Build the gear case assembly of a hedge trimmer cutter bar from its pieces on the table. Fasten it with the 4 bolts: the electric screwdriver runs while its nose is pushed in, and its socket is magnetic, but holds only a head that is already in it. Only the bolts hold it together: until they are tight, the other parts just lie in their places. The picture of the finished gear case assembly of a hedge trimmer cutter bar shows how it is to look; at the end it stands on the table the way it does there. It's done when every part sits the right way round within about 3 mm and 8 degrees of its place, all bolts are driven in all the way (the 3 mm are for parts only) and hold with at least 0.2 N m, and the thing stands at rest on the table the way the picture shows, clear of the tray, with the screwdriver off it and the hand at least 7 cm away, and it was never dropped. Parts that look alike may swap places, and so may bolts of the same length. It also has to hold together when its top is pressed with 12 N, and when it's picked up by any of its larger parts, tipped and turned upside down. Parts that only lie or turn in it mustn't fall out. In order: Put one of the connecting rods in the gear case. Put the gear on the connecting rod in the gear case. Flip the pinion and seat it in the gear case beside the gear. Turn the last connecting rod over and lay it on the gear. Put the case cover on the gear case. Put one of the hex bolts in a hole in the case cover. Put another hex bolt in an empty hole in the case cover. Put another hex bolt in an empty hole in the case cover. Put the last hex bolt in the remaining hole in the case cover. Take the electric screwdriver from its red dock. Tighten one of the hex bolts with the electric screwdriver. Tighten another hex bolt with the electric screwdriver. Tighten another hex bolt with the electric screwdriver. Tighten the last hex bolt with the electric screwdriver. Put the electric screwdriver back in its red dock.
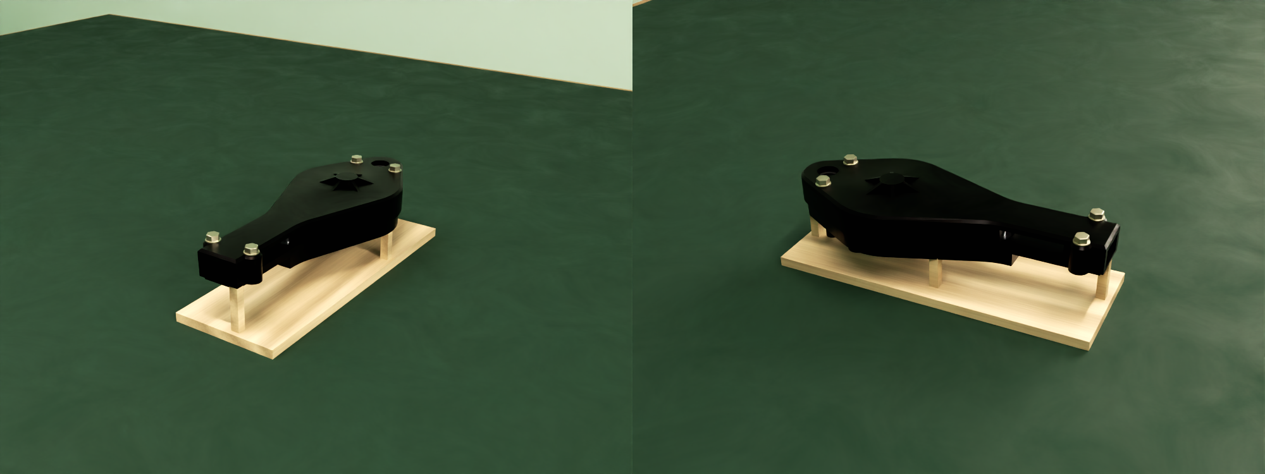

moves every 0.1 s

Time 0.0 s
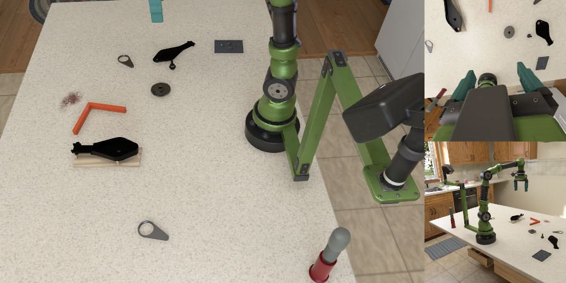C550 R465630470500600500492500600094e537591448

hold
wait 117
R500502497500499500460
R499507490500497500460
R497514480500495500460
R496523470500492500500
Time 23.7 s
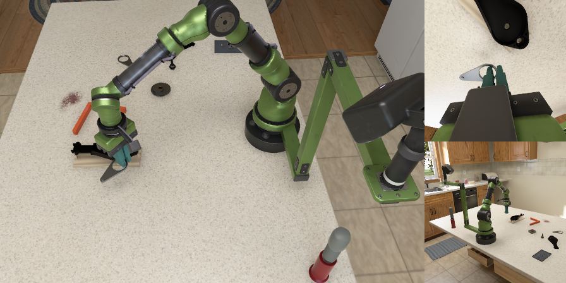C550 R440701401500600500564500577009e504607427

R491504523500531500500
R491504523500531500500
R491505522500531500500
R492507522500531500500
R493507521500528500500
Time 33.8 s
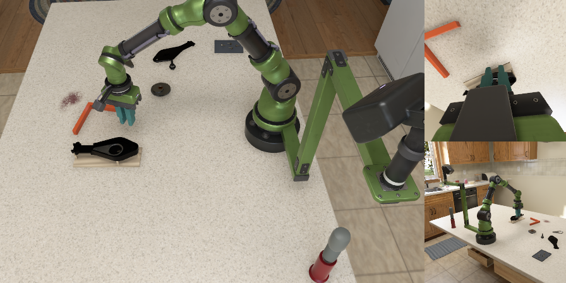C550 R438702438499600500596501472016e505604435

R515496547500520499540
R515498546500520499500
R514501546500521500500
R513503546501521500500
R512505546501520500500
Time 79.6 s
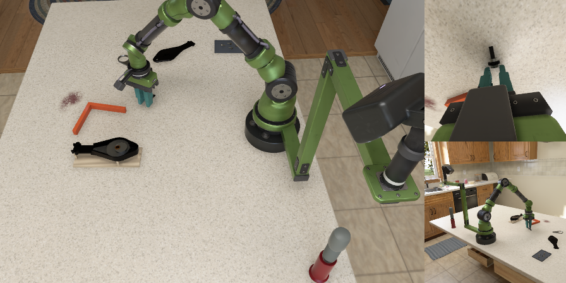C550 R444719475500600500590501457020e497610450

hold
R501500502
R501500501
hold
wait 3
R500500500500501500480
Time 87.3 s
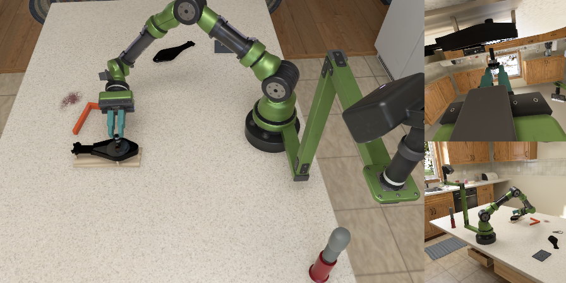C550 R432695418508526404600500508016e486628471

R492505499
R497505499
R499504499
hold
hold
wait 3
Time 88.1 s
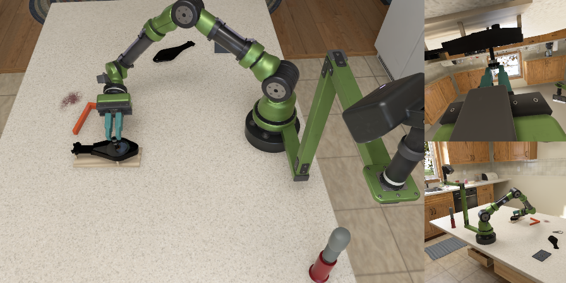C550 R431697418507526404600500507016e485631471

R500502500
R500504500
R500505501
R500500500
hold
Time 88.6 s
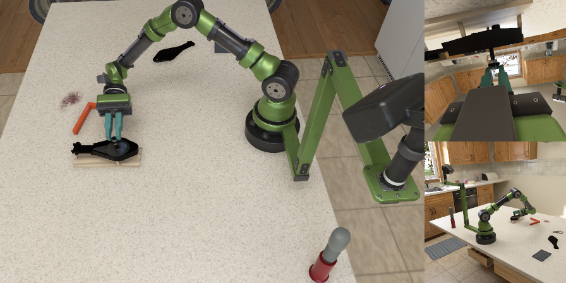C550 R431697418507526404600500507016e485631471

hold
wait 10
R500500501
R501499502
R501499502
R500500502
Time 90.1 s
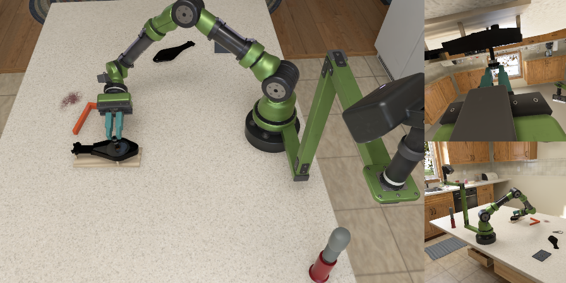C550 R431697418507526404600500507016e485630471

R500502502
R500504501
R501505499
R501505499
R501505500
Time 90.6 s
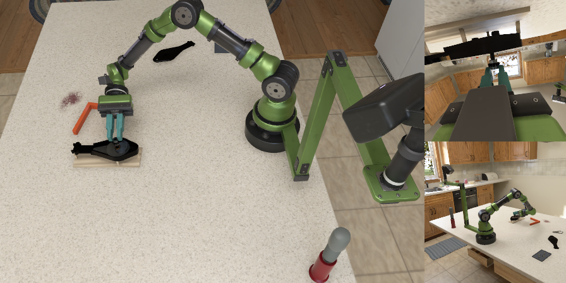C550 R432700418507526404600500507016e484632471

R500505500
R500505500
R500505500
R501505501
R501504501
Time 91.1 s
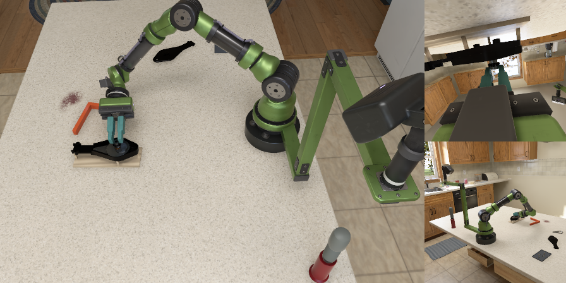C550 R432702419507526404600500507016e484633472

R501504500
R500500500500500500500
hold
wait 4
R500500500500500500515
R500500500500500500510
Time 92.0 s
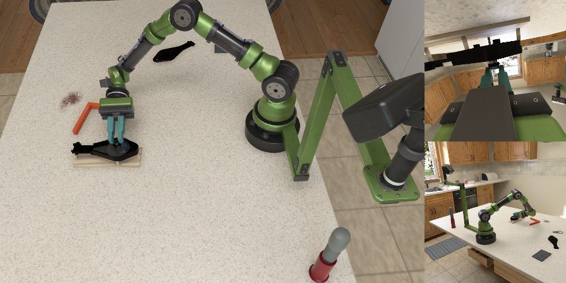C550 R432702419507525404600500507016e484633472

hold
hold
hold
hold
hold
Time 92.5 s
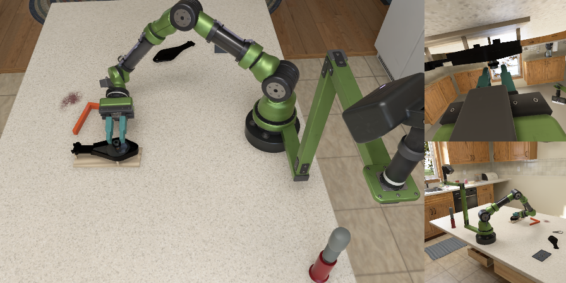C550 R432702419507525404600500507026e484633472

hold
hold
hold
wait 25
R500498500
R500494500
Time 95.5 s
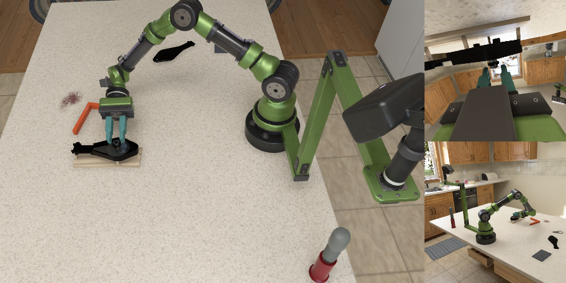C550 R432701419507525404600500507026e484633472

R500489500501498500500
R501486499503497500500
R501489499506493501500
R502497499511487503500
R503501500515481504500
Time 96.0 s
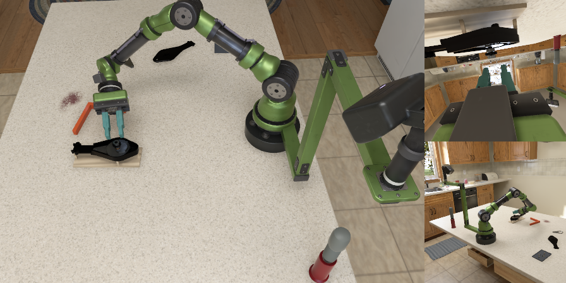C550 R432697418520538410597501522026e484630468

R504503500517478505500
R504503501518478507514
R504503502517478509500
R503502502516478510500
R502502502516478511500
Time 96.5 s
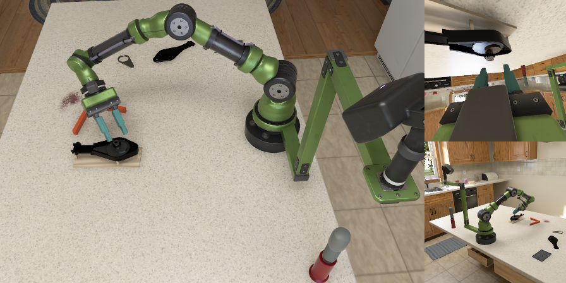C550 R434698419544568441580501560040e481630457

R501502502515478512500
R500502502513477513500
R499502502512477515500
R499501502511478516500
R498500502510478516500
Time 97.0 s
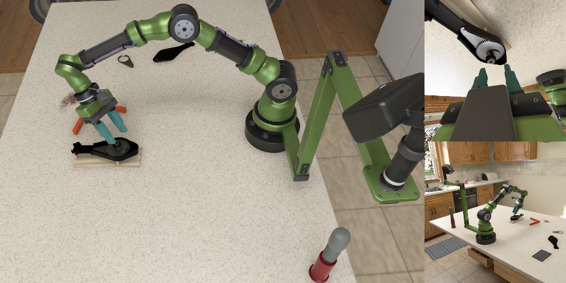C550 R434699420539589478547501588040e483624447

R497500501508478517500
R497499500506478518500
R496499499505477518500
R496499499504479518500
R496499499502481516500
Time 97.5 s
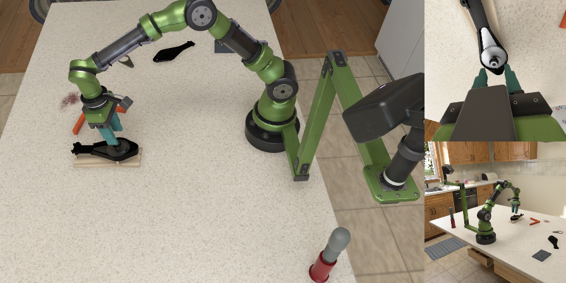C550 R432699420515599498511500599040e493613442

R497498499501485513500
R498499499500490509500
R499500499500494505500
hold
hold
R500500500500500500500
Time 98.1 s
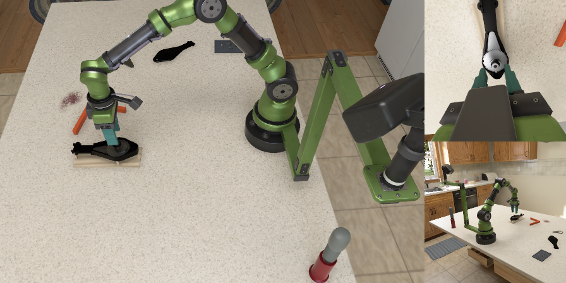C550 R431698420500600500493500600040e498608443

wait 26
R500503500500500500486
R501511499
R501514499
R501510499
R500506499
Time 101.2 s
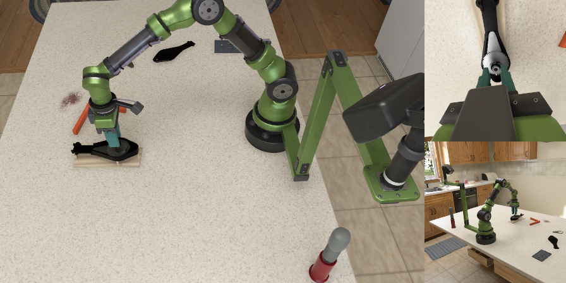C550 R431703419500600500493500600026e497610442

R500504500
R500504501
R500504501
R500503500
R500502500
